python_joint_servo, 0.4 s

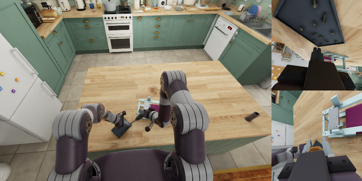R joints 0 47 31 118 -27 -65 36, 446 -94 183, 65 42 -63, -1 -83 -56, 35. L joints -4 56 69 36 -107 -44 -152, 423 18 40, 0 -65 -76, 100 0 -1, 2. Torso joints 822. Base. Camera 21 -7 934, 64 -6 -76, -9 -100 0
right.servo_j([-0.006, 0.814, 0.546, 2.060, -0.477, -1.138, 0.637])
right.gripper.move(0.035)
left.servo_j([-0.069, 0.976, 1.208, 0.629, -1.871, -0.760, -2.645])
left.gripper.move(0.002)
torso.move(0.822)
base.move(0.000, 0.000, 0.000)

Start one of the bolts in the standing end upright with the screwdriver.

right.servo_j([-0.003, 0.810, 0.544, 2.064, -0.483, -1.133, 0.639])
right.gripper.move(0.026)
left.servo_j([-0.073, 0.975, 1.207, 0.632, -1.873, -0.751, -2.640])
left.gripper.move(0.017)
